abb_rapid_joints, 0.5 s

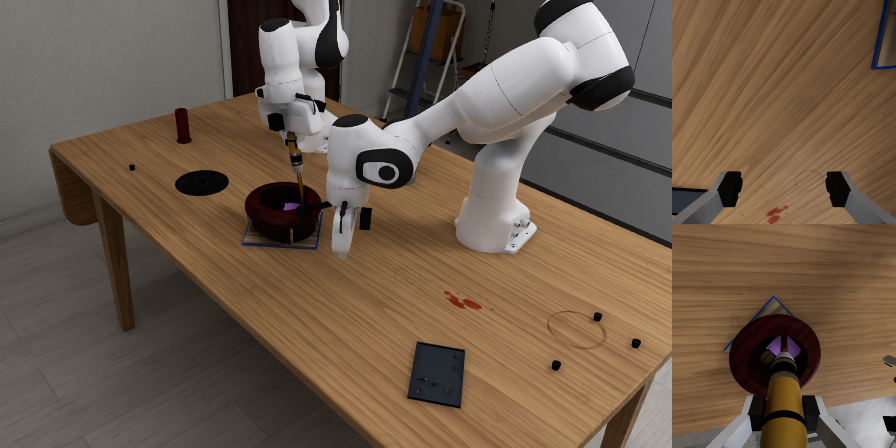R joints 25 -5 20 144 19 37 31, 384 -11 222, -4 18 -98, 0 98 18, 30. L joints -78 44 81 148 -67 49 -172, 467 276 114, 0 0 -100, -76 -66 0, 71. Camera 1236 1090 859, -57 -63 -53, -75 66 3
T_ROB_R: MoveAbsJ [25.2,-5.0,20.4,143.5,18.6,37.0,30.7], vmax, fine, tool0;
T_ROB_R: g_MoveTo 29.5;
T_ROB_L: MoveAbsJ [-77.9,44.2,81.2,147.5,-67.0,48.6,-171.9], vmax, fine, tool0;
T_ROB_L: g_MoveTo 70.6;

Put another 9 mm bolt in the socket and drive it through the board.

T_ROB_R: MoveAbsJ [25.4,-7.3,18.4,147.2,25.7,34.7,22.9], vmax, fine, tool0;
T_ROB_R: g_MoveTo 0.0;
T_ROB_L: MoveAbsJ [-78.0,44.2,81.2,147.6,-67.0,48.6,-172.0], vmax, fine, tool0;
